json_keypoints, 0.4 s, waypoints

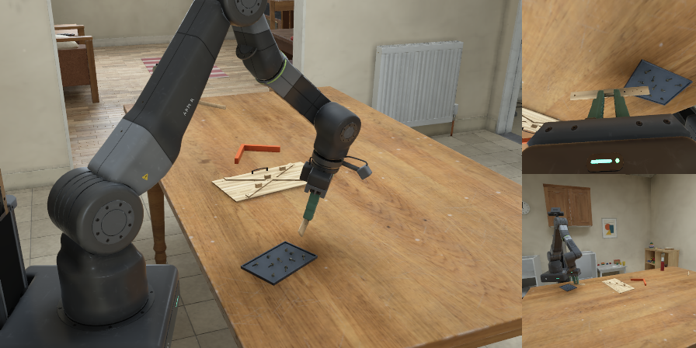R 449 334 835, -23 10 -97, -30 -95 -2, 17. Base. Camera 312 -816 1420, 2 92 -39, 100 -2 0
{"arm": {"points": [475.9, 322.1, 951.8, 454.3, 351.2, 835.9, 443.3, 315.9, 835.0]}, "base": [0.0, 0.0, 0.000]}

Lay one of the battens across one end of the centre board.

{"arm": {"points": [353.9, 440.3, 959.0, 363.1, 459.8, 840.0, 364.1, 429.8, 839.0]}}
